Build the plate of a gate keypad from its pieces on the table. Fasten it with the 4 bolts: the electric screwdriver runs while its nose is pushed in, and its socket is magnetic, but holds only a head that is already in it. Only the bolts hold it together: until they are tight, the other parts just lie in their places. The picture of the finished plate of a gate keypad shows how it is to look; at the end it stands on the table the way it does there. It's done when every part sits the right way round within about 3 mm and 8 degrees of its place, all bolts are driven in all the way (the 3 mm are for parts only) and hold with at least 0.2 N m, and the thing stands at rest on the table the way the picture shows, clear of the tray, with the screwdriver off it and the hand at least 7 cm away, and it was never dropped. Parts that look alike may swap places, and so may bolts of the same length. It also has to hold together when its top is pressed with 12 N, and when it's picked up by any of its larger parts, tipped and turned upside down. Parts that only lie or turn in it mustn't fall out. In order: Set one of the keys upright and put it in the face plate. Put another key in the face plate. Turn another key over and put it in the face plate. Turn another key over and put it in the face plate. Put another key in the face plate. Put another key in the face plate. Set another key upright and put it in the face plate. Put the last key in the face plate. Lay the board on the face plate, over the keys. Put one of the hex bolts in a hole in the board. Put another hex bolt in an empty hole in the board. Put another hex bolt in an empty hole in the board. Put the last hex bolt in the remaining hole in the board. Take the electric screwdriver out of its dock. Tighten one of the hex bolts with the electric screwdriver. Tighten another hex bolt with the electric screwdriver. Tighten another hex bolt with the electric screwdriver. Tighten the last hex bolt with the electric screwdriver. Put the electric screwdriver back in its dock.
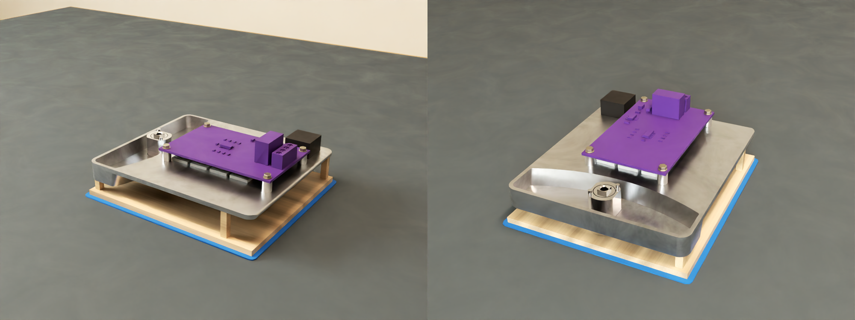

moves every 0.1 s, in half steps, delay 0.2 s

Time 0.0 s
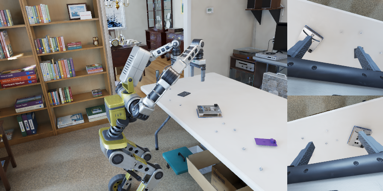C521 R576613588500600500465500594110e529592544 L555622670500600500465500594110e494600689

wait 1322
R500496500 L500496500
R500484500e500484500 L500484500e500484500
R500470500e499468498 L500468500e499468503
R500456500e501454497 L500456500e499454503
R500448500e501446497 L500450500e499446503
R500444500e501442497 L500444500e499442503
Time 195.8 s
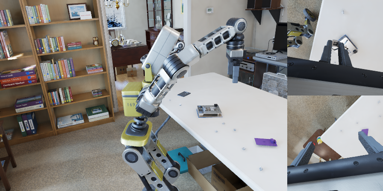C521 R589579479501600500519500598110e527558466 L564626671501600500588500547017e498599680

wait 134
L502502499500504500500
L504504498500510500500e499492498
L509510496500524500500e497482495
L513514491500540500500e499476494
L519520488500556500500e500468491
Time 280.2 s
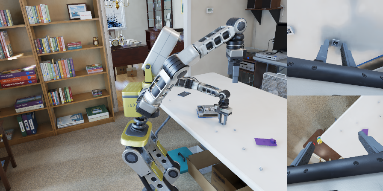C521 R589579479501600500519500598110e527558467 L624703597500600500441500581025e574640648

hold
L500500500499500498496
hold
L500500500500500500500
hold
hold
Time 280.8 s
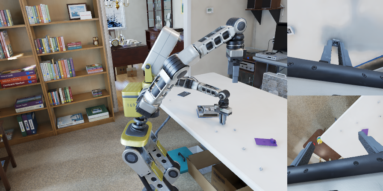C521 R589579479501600500519500598110e527558467 L624703597501600500441501581017e574640648

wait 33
L500494500
L500486500
L501472502
L502458504
L497450513500504500500
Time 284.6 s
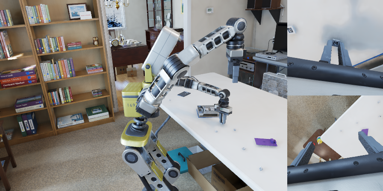C521 R589579479501600500519500598110e527558467 L624701597500600500441500581017e574639649

L491452527500512500500
L485464550498522501500
L482478576498530501500
L477488592501536502500
L475494597501540502500
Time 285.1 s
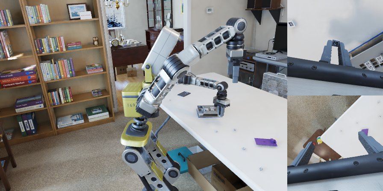C521 R589579479501600500519500598110e527558467 L622689606501600499451501587017e571634655

L474494600500540500500
L472494601500540500500
L471496599500540500500
L475500597500540500500
L482506585500534500500
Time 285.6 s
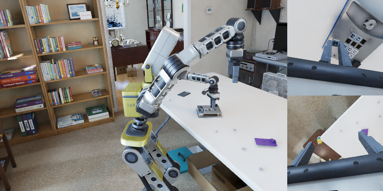C521 R589579479501600500519500598110e527558467 L615687633500600499487501599017e556628671

L487512563501524502500
L490516538501514502500
L496516518502506499500
L500510504
L500506500500502500500
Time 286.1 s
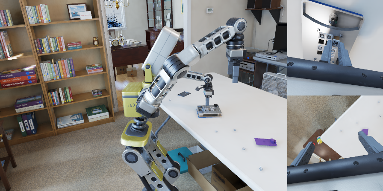C521 R589579479501600500519500598110e527558467 L611690651499600499510501599017e545623677

L500502500
hold
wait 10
L500504500
L500510500
L500516500
